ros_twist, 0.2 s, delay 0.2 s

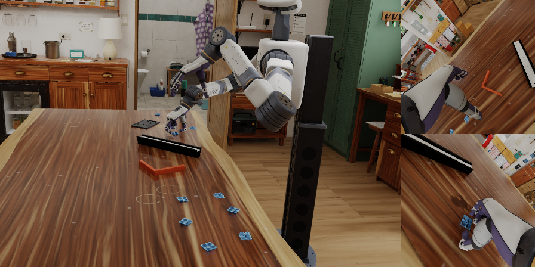R 498 -151 6, -1 0 -100, 83 55 -1, 26, tips 16 18 107, 16 75 108, 6 43 75, -10 40 66, -22 39 60. L 381 356 306, 0 0 -100, -100 0 0, 96, tips 15 12 123, 21 -106 124, 4 -106 125, -13 -107 122, -28 -104 102. Base. Camera 229 1787 574, 7 -96 -28, -99 -9 5

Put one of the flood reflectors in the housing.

right_twist: {linear: {x: 0.002, y: 0.003, z: -0.014}, angular: {x: 0.00, y: 0.00, z: 0.00}}
right_gripper: {position: 0.026}
right_thumb: {thumb_x: 0.000, thumb_y: 0.000, thumb_z: 0.000}
right_index: {index_x: 0.000, index_y: 0.000, index_z: 0.000}
right_middle: {middle_x: 0.000, middle_y: 0.000, middle_z: 0.000}
right_ring: {ring_x: 0.000, ring_y: 0.000, ring_z: 0.000}
right_little: {little_x: 0.000, little_y: 0.000, little_z: 0.000}
left_twist: {linear: {x: 0.000, y: 0.000, z: 0.000}, angular: {x: 0.00, y: 0.00, z: 0.00}}
left_gripper: {position: 0.096}
left_thumb: {thumb_x: 0.000, thumb_y: 0.000, thumb_z: 0.000}
left_index: {index_x: 0.000, index_y: 0.000, index_z: 0.000}
left_middle: {middle_x: 0.000, middle_y: 0.000, middle_z: 0.000}
left_ring: {ring_x: 0.000, ring_y: 0.000, ring_z: 0.000}
left_little: {little_x: 0.000, little_y: 0.000, little_z: 0.000}
cmd_vel: {linear: {x: 0.000, y: 0.000}, angular: {z: 0.00}}
